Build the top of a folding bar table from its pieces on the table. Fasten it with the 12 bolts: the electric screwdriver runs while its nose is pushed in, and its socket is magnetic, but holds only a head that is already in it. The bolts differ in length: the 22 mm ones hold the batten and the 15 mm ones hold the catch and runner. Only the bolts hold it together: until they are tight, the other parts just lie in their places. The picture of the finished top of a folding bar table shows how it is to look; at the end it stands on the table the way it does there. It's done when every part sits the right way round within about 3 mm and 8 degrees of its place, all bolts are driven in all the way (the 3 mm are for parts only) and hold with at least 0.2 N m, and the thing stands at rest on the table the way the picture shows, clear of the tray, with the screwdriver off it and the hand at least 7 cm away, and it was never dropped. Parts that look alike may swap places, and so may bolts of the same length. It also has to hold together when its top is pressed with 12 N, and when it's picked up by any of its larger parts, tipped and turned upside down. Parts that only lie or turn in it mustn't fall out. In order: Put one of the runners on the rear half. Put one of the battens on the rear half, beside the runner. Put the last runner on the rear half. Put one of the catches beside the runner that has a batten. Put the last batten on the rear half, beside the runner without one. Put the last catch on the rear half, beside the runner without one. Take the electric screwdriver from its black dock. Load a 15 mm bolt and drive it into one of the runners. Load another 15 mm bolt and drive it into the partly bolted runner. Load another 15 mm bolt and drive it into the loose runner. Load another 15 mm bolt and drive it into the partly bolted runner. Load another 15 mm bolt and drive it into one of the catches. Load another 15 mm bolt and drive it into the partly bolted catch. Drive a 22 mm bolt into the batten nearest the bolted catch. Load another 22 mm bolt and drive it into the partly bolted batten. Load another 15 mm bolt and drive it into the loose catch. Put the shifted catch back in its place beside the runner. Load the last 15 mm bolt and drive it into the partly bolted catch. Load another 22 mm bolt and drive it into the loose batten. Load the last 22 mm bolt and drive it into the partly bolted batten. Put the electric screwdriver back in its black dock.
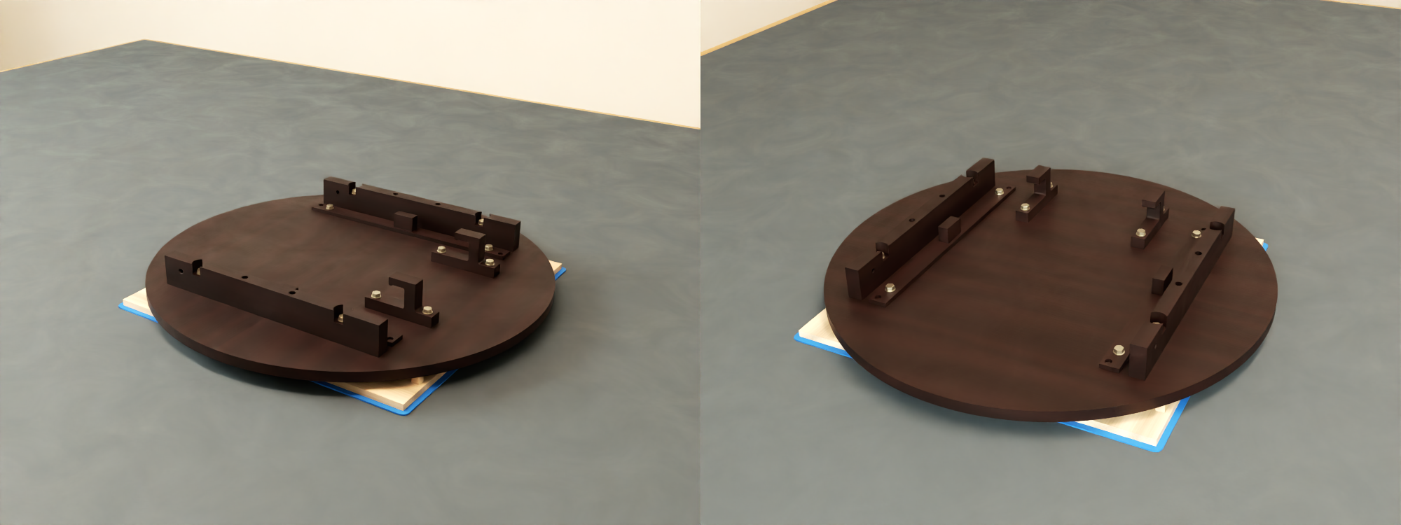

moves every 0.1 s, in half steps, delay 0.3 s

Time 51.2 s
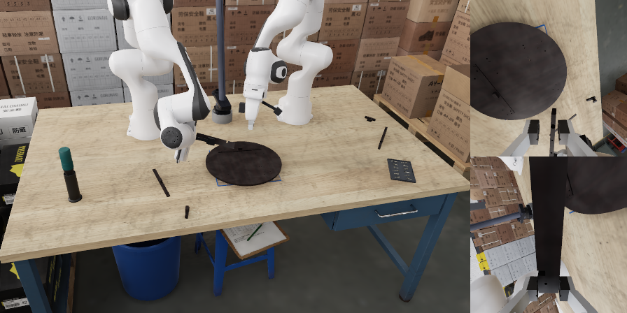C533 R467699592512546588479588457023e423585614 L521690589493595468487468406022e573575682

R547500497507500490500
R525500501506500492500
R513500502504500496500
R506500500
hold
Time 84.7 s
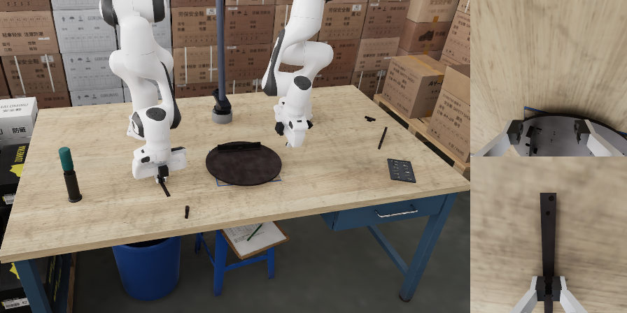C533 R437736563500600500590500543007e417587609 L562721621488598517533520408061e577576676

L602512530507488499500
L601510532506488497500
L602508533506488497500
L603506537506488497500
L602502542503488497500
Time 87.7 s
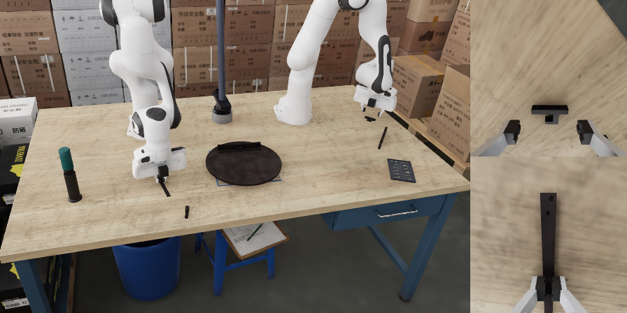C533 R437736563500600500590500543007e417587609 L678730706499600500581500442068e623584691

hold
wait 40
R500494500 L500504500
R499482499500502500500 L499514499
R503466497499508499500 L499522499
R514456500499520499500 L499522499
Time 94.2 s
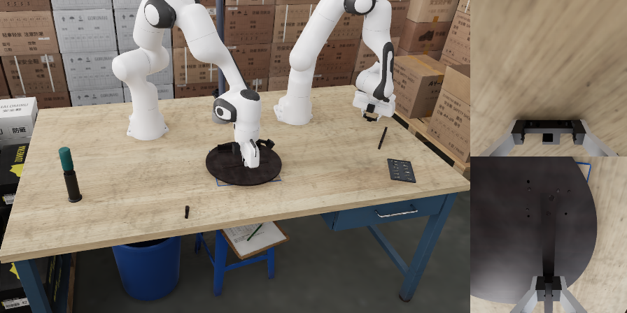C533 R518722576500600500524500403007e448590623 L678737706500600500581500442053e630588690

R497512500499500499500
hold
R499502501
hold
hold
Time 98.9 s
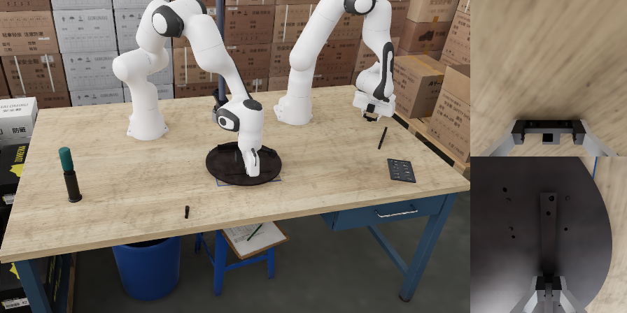C533 R520731576500600500518500402007e454596619 L678737706500600500581500442053e630588690

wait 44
R499504499500500500515
hold
hold
hold
hold
hold
R501492501 L500490500
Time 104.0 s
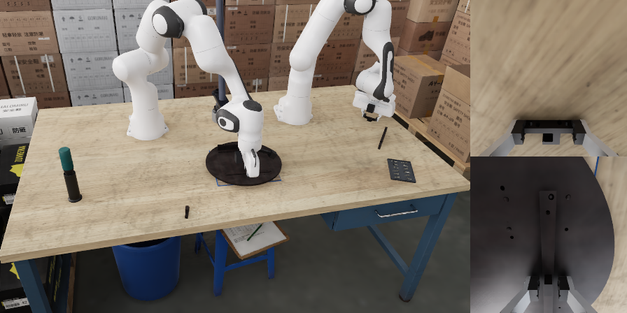C533 R520732576500600500518500402022e454597619 L678737706500600500581500442053e630588690

R501478501 L500474500
R503456503507508499500 L500456492500502503500
R503434503521520494500 L494442479501504507500
R506420503534532490500 L483434456501506510500
R506416500541540489500e455472501 L471436431501506513500
R508418500546542487500 L460446417500508514500
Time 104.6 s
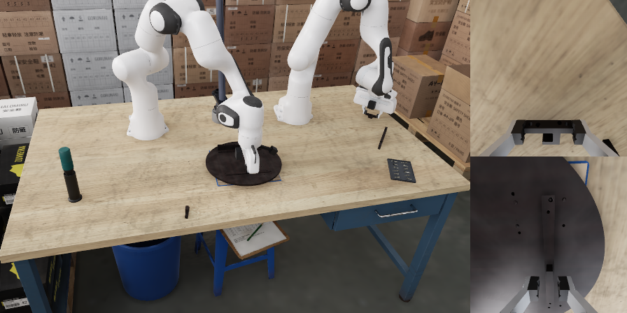C533 R520726577501600504514503401022e452594620 L678730704498600500581501441053e625585690

R510420496547544486500 L451456412500508514500
R509422492549546487500 L444464410498506513500
R507426488547546489500 L441470410497506511500
R506426483546546487500 L439474409495508513500
R506426480547544486500 L439474409495506513500
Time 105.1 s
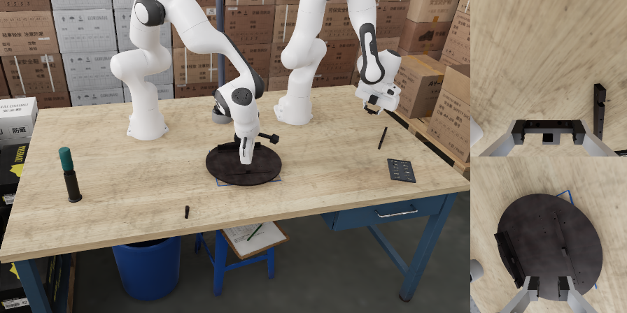C533 R522705577520591536482540410022e441587620 L668716685487599501577511437053e605575696

R512430478546542485500 L436476409495506513500
R519446482543540484500 L434478412495506513500
R524466494537532487500 L429484413495506513500
R528490507530524488500 L428488411494504511500
R524506514520516492500 L425490411493504510500
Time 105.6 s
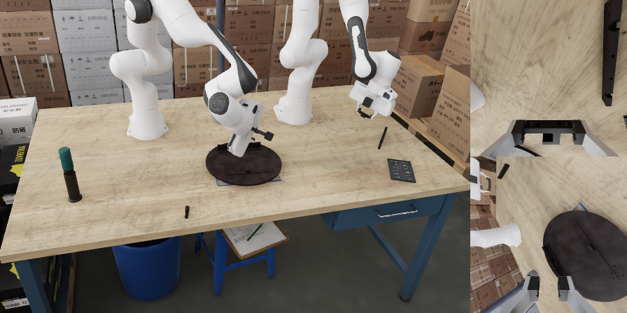C533 R525687572548568555459573446022e434585619 L652710662478597500572517433053e595573701

R515510510511510495500 L427488410493504510500
R507504504506506497500 L425486414493504510500
R503502503 L423486421493504510500
R501500501 L422488425491502508500
L419488425491502508500
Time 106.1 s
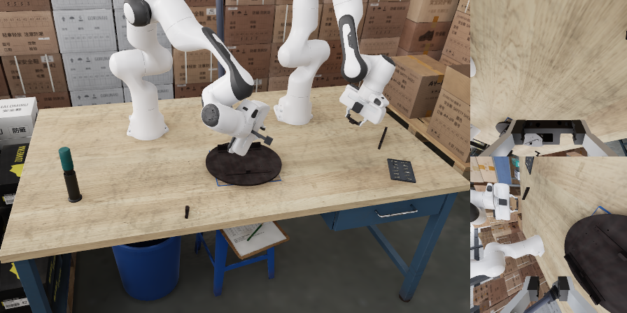C533 R530685574562553558457585469022e433587616 L633706639469595497568520429053e592573700

L415486426491502508500
L409484429491502508500
L409484432490502507500
L409488435491502505500
L409488438491500505500
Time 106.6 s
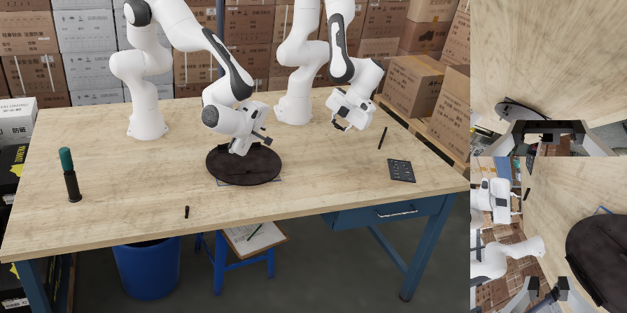C533 R530685574562552558457585469022e434587616 L612703620463593493565520427053e589572697

L406486440490500504500
L406484443489500505500
L404488447489500505500
L403488449490500504500
L394490451489500502500
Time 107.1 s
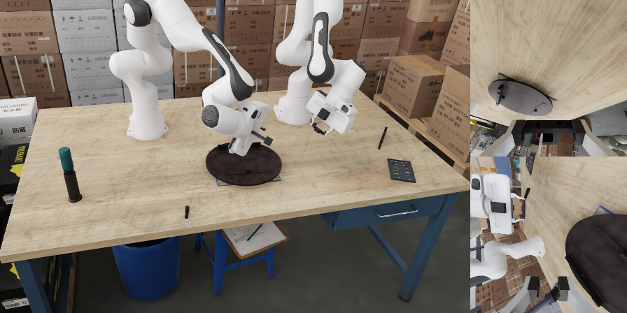C533 R530685574562552558457585469022e434587616 L587699605459590487564517425053e586573693

L391488451489498502500
L394490454489498502500
L397488457489498502500
L398488461490498501500
L412488470490498501500
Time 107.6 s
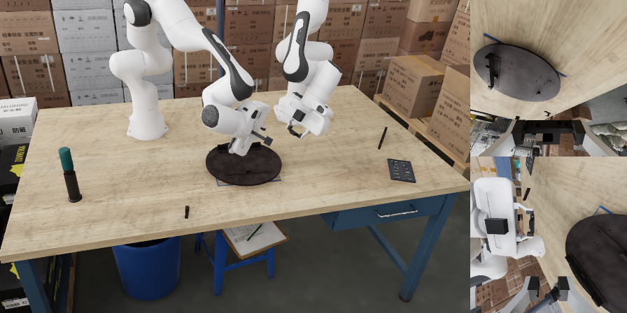C533 R530685574562552558457585469022e434587616 L561696592457588478564513424053e581573687

L437492480492498500500
L465498489493498501500
L483500494
L493500498
hold
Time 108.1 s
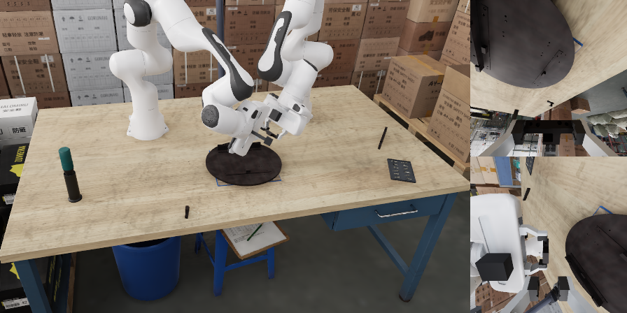C533 R530685574562552558457585469022e434587616 L540693585457586472565507424053e575575681

hold
L501500499497500500500
hold
L500500500500500500500
hold
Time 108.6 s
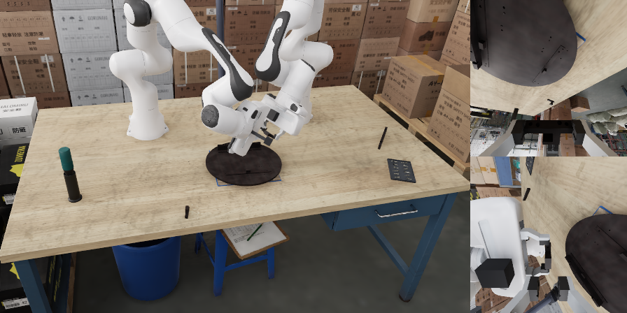C533 R530685574562552558457585469022e433587616 L538693584457585470565506425053e574575680

hold
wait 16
R503502503
R507506510
R512510516
R515512519
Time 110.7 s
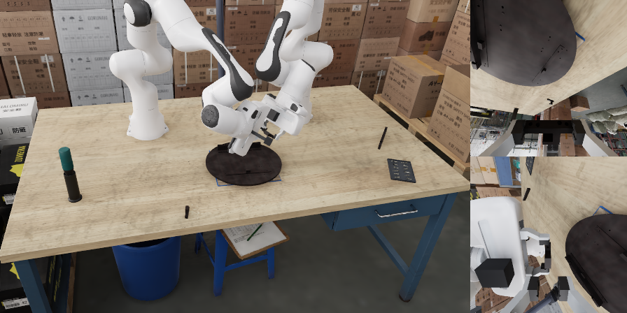C533 R530685574562552558457585469022e434587616 L538693584457585469565506425053e574575680

R516514518
R516514515
R514512512
R512510510
R508508509
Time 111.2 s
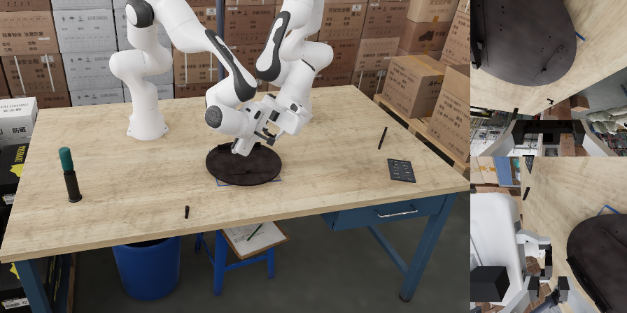C533 R533688578562552558457585469022e435588615 L538693584457585469565506425053e574575680

R505506506
R504502502
hold
R501500501
R500500500500500500478
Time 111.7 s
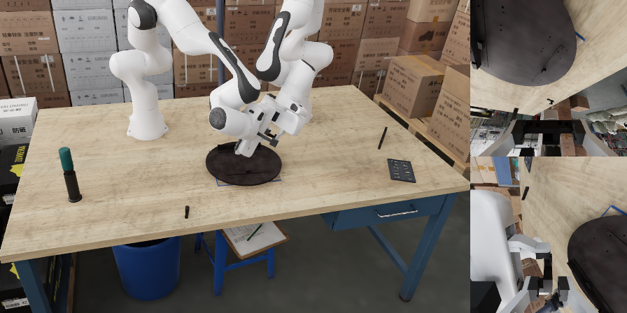C533 R536690580562552558457585469022e437589615 L538693584457585469565506425053e574575680

R500500500
hold
hold
hold
hold
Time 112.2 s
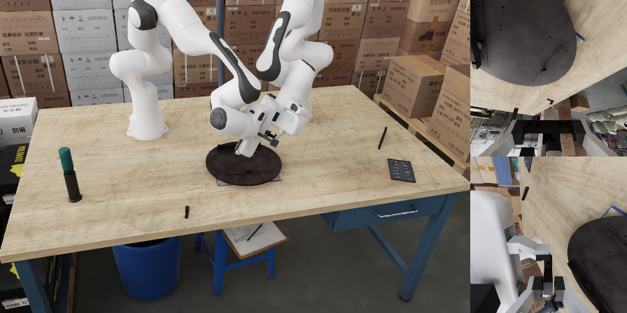C533 R537690580562552558457585469010e437589615 L538693584457585469565506425053e574575680

L500500500
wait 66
L500500500500500500515
hold
hold
hold
hold
hold
L503496503
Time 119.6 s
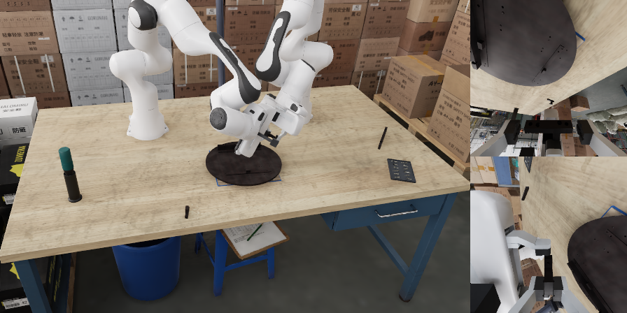C533 R537690580562552558457585469010e437589615 L538693584457585469565506425068e574575680

L511482509
L522472515500500497500
L535468520503502492500
R500500500 L553478522509506486500
L583494527512508481500
R500502503497498500500 L602512533512510478460
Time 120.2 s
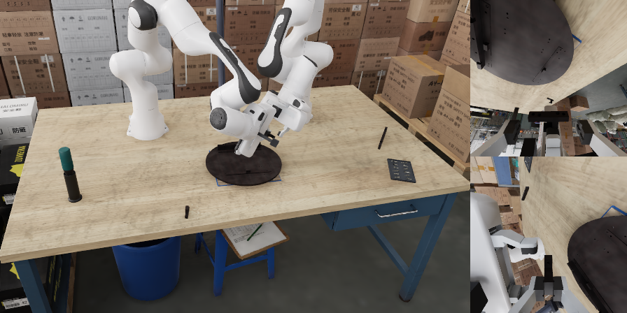C533 R537690580562552558457585470010e437589615 L541689586458585470565505424068e576574685

R500506508489494502500 L608522536512510478460
R499514520479488506500 L605526536513510479460
R499524534467480509500 L605528536512510481462
R497532547459474511500 L605528536510508482500
R498536554451466513500 L601528537510508482500
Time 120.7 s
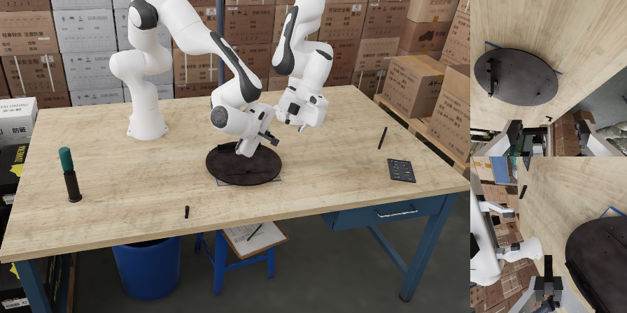C533 R536691581560556557457583464010e437588615 L564690594472594481559502420055e580572694

R498536557450462514500 L599528539510510482500
R495536559451460515500 L601532540509510483500
R495534559451460515500 L603534543509508486500
R495536559453456517500 L603532546509508486500
R494540555456454517500 L605530547507508488500
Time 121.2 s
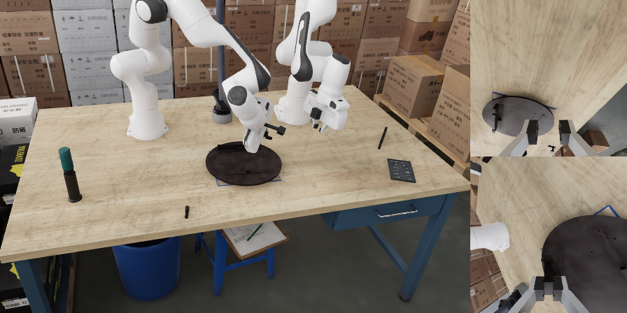C533 R536700594539581544466557425010e440585624 L591697604486599492552501414024e583572695

R494546549456454517500 L603528549506508489500
R496556542457456518500 L602526550506508489500
R498564532460456518500 L600522551505508490500
R498568518467462517500 L602520553504508493500
R501558507481476512500 L599518553504508493500
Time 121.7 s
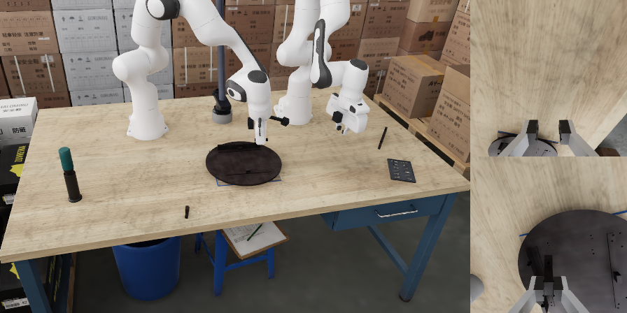C533 R534709607515597520493521403010e445585632 L615705615495600499546501411024e588573692

R501544501 L594518554503508494500
R501526499 L593518558502508496500
R497514500 L593520564502508496500
R499504499499500499500 L591522562500506497500
L590520561499506499500
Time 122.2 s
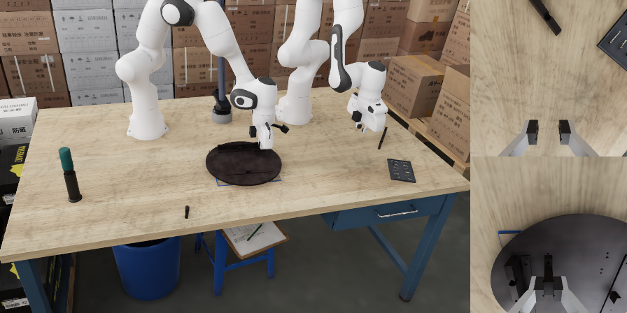C533 R535724611500600499518499402010e456591634 L643710630501600503537502407024e594574689

R500500500 L590520561499506501500
L587524564499506501500
L580534562497506503500
L565542554496504501500
L541546532497502500500
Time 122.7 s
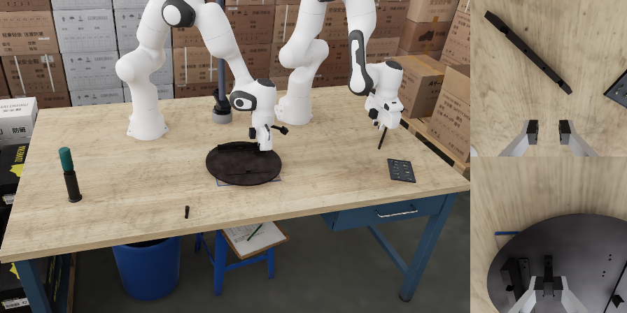C533 R534725611501600498518498402010e457592634 L667716647501600502531502405024e603576684

L519540512500502500500
L506528500
L503514497
L500506497499500499500
hold
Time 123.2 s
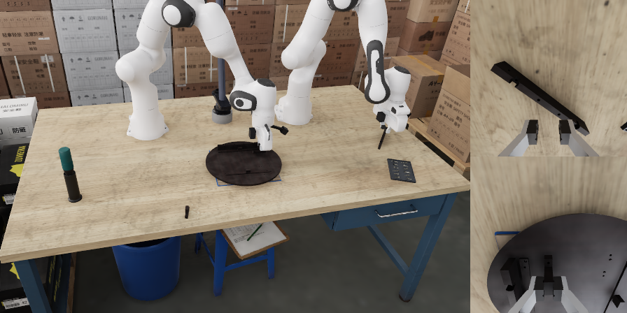C533 R534725611501600498518498402010e457592634 L679726656499600500527501404024e615583677

hold
hold
hold
hold
hold
hold
hold
hold
hold
hold
hold
L500500500
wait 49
R500494500
R500480503 L499496499
R500476503 L496492493500500500503
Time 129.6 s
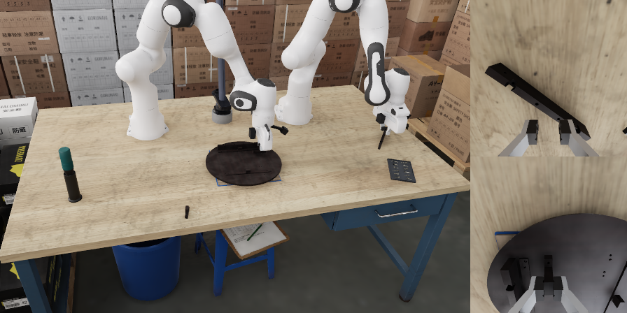C533 R534725611501600498518498402010e457592634 L679727656500600500527500404024e617584676

R497494500 L491488476
R496516498 L484488463501500499495
R497520497 L480488458500500500500
R501512499 L483494467
L491508481
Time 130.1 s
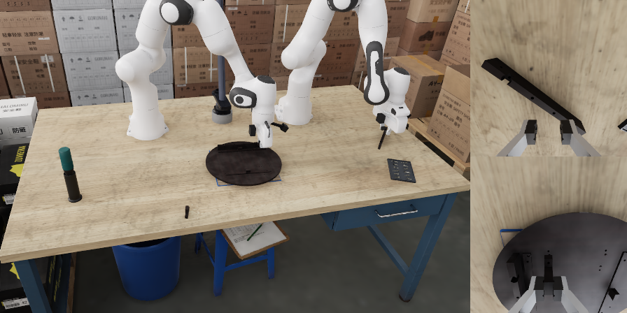C533 R534723611501600498518498402010e455590635 L677725653500600500527500404027e615583676

R500502500 L496518493
L500518500
L500510500
hold
hold
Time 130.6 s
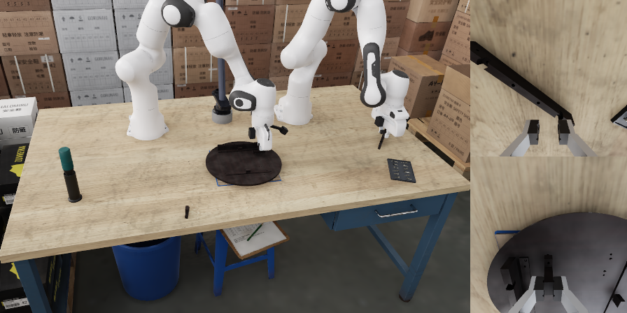C533 R534725611501600498518498402010e457591634 L674726647500600500527500404022e614583674

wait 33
L500500500500494500500
R501504501 L500504500500468500500
R501508501 L500508500500442500500
R500508500 L499510499500428500500
R499506499 L500510500500424500500
